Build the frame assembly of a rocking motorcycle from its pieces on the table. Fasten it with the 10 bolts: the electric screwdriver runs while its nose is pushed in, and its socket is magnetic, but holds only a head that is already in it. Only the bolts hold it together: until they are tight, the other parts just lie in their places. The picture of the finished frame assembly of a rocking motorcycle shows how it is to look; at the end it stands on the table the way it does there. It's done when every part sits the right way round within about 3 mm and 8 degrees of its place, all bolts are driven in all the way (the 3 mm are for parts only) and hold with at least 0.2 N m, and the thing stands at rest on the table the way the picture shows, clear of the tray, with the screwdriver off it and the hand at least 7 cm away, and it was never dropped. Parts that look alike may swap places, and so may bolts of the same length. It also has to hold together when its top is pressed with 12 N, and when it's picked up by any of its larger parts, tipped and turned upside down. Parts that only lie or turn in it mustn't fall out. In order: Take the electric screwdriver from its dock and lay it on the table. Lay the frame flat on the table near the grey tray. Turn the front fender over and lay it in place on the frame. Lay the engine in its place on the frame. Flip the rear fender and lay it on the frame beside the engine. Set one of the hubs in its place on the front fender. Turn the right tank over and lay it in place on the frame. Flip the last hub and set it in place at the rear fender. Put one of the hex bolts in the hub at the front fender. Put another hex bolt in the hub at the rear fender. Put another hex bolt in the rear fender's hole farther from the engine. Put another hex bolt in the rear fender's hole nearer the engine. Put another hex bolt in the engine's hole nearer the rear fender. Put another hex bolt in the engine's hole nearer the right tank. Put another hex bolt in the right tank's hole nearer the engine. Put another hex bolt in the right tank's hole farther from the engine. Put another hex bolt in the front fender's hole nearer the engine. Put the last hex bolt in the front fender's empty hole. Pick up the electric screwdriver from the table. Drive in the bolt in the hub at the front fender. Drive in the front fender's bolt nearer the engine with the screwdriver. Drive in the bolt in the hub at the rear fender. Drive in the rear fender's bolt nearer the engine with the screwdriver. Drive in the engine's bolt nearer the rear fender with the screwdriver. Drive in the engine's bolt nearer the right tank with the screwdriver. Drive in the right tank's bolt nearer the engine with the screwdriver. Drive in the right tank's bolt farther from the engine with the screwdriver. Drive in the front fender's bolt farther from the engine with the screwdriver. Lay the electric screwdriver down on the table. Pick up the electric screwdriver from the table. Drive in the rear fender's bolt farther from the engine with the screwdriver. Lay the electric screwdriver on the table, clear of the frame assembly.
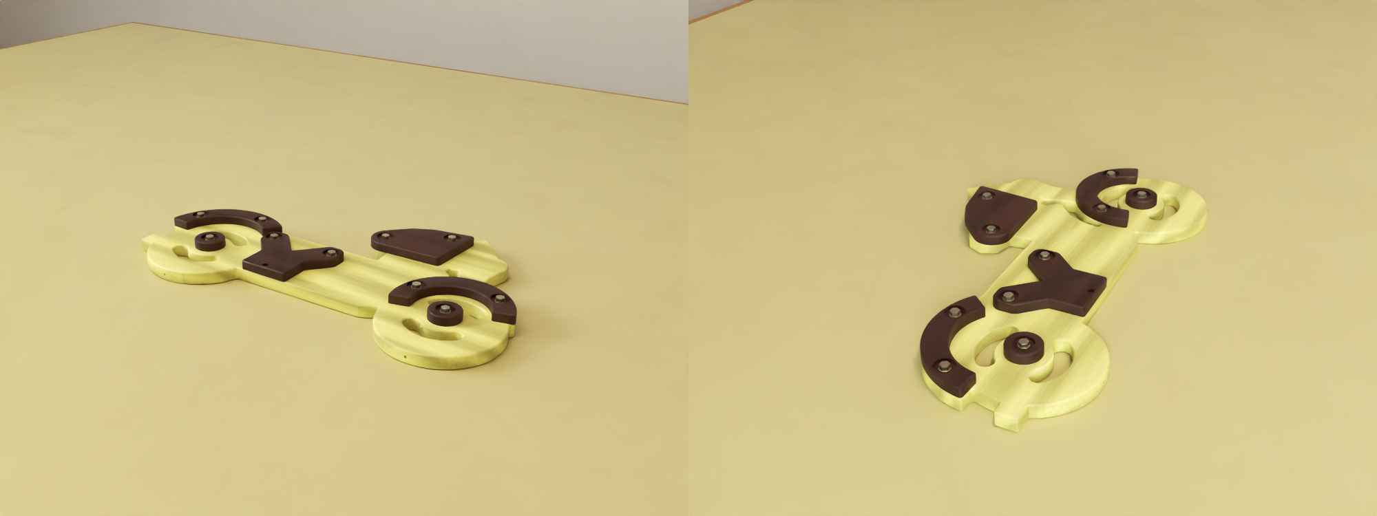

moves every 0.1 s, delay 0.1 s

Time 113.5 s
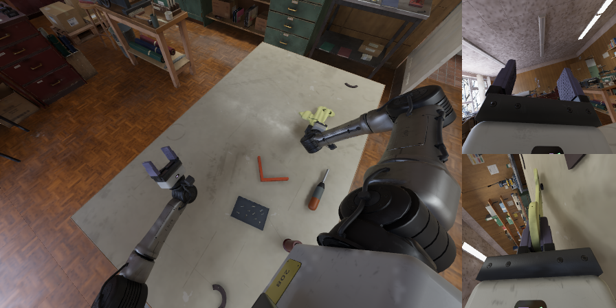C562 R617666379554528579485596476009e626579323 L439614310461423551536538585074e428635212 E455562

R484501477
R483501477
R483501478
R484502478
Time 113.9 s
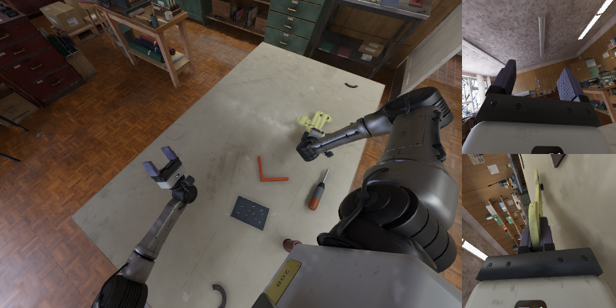C562 R610666369554528579485596476009e626580323 L439614310461423551536538585074e428635212 E455562

R485501479
R485501478e495504503
R484501478
R483501479
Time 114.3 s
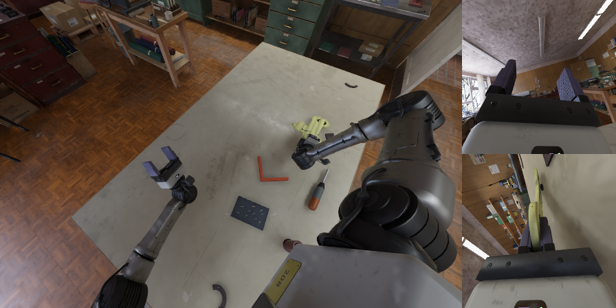C562 R603667360554528579486596476009e624584324 L439614310461423551536538585074e428635212 E455562

R485501479 L500500500
R488501483
R492501489
R496501495
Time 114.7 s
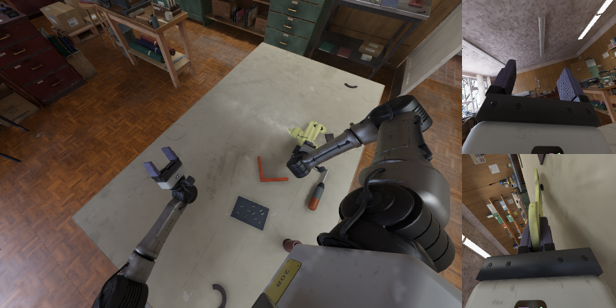C562 R596667351554528580486596476009e622589325 L439615310461423551536538585074e429635212 E455562

hold
R499501498
hold
hold
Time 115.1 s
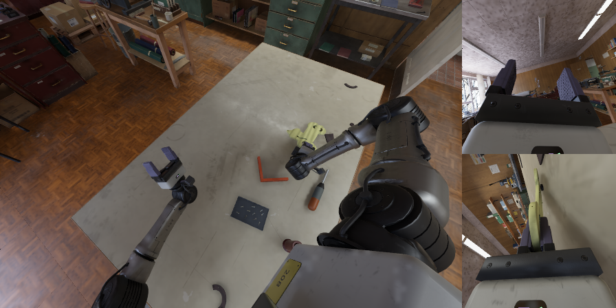C562 R596667350554528580486596476009e622589325 L439615310461423551536538585074e429635212 E455562

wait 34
R500497500
R501491501
R502481501
R502471501
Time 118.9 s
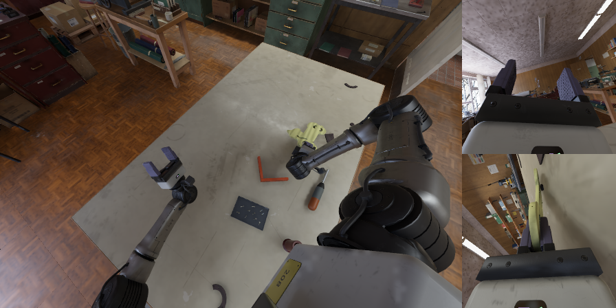C562 R596666350554530579485596475009e622587324 L439615310461423551536538585074e429635212 E455562

R501466501
R500464501
R500471501
R501481500
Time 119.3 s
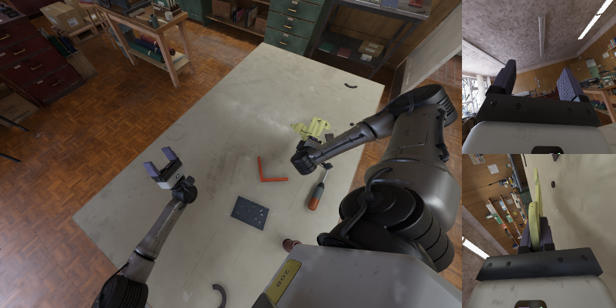C562 R596652350553530579484595474009e627577323 L439615310461423551536538585074e429635212 E455562

R501491500
hold
hold
hold
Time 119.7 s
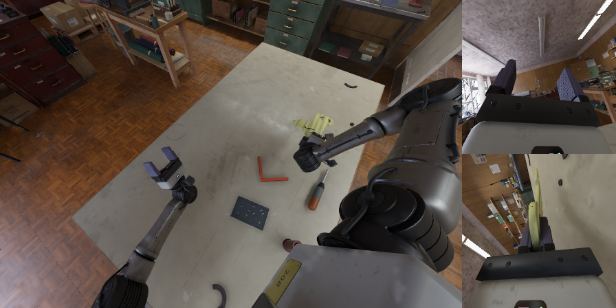C562 R596647350554530579485595475009e628573322 L439615310461423551536538585074e429635212 E455562

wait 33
R500499500
R499497502 L497497498
R499495505501499499500 L492493494
R499491510502499499500 L485487488
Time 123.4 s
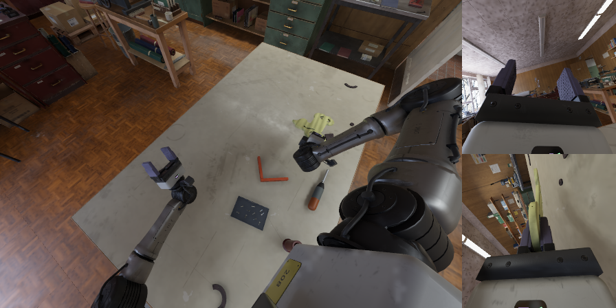C562 R596647350554530579485595475009e628573322 L438614309461423551536538585074e428635212 E455562

R499487514503499499500 L479481482
R498481519503498498500 L474476478
R498477523503497498500 L471472476
R497474526504497498500e507489493 L470470476
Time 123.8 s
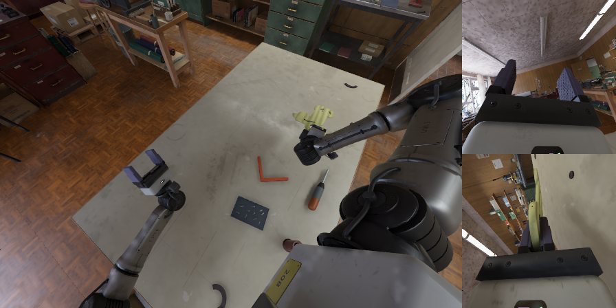C562 R596640357552526581487597477009e629569321 L429605301461424551537538585074e420633204 E455562

R497473527505497498500 L470470477
R497473526505497497500 L470471477e475483474
R498474526504497497500 L470471476
R497475526504498498500 L470472475
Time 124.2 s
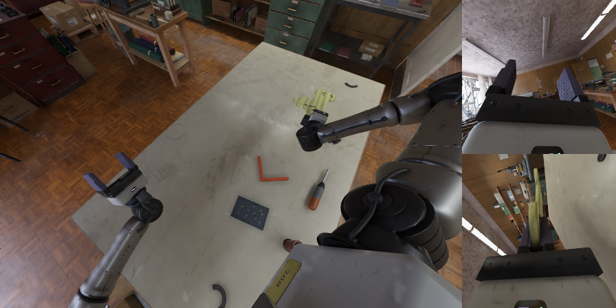C562 R595628369549520585491598482009e632563318 L416592291461424551537538585074e409626192 E455562

R498475525504498498500 L470472475
R498478522504498498500 L471472475e482479472
R498482518503498498500 L471472476
R498488512 L473474477
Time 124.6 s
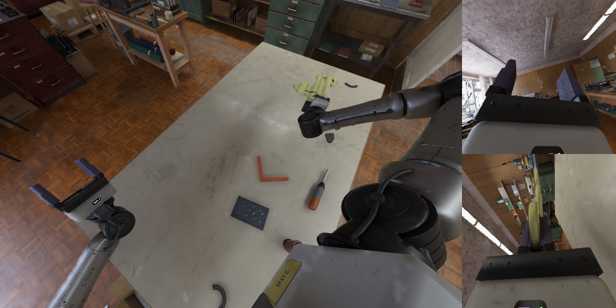C562 R594618379547514587494599487009e633560316 L403580281461424551537538585074e401618180 E455562

R499492507502499499500 L476476479
R500496504 L482483484
L488489490
L494495496
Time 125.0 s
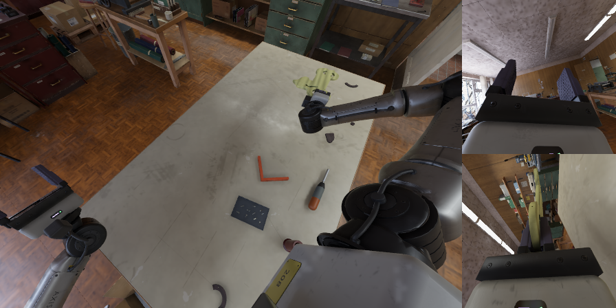C562 R593616382546513588496599488009e633560316 L393570272461423551536538585074e396610169 E455562

hold
L500500500
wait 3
L500501500
R500503500 L500504500
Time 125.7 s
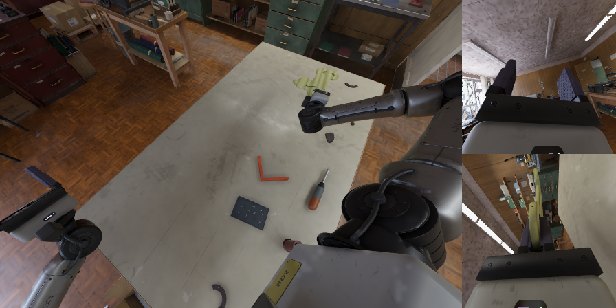C562 R593616382546513588496599488009e633560316 L393570272461423551536538585074e396610169 E455562

R500509500e500509500 L500509500
R500515500e501516499 L500516500
R500520500e501522499 L500521500
R500524500e501525499 L500524500e499521500
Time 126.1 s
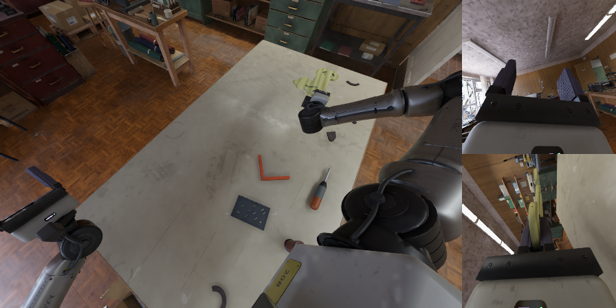C562 R593616382546513588496599488009e633558316 L393570272461423551536538585074e396609169 E455562

R500529500e500530500 L500529500e499526500
R500532500e500533500 L500533500e499532500
R500534500e500535499 L500535500e498536501
R500535500e500536499 L501536500e496538501
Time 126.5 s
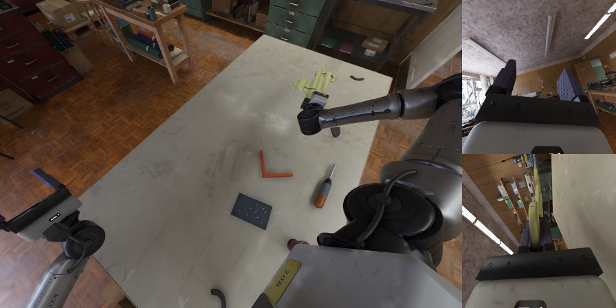C562 R593619382546513588496599488009e633561316 L393573272461423551536538585074e397610169 E455562

R500535500e500535499 L500535500e494539501
R500533500e499534499 L500534500e492539501
R500531500e499531498 L500531500e490537502
R500527500e499528498 L500528500e488535502
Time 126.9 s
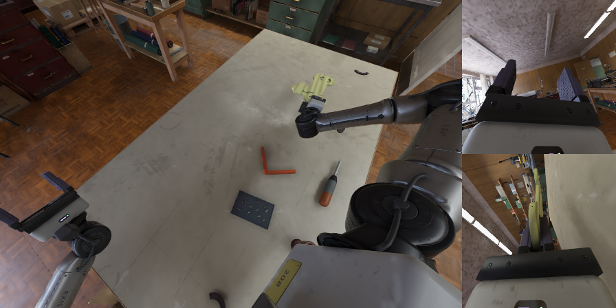C562 R593624382546512588496599488009e634568316 L393579272461423551536538585074e399616168 E455562

R500523500e499523498 L500523500e487532502
R500518500e499517499 L500517500e486526502
R500512501 L500511500e486520502
R500505501e499506498 L500506500e488513502
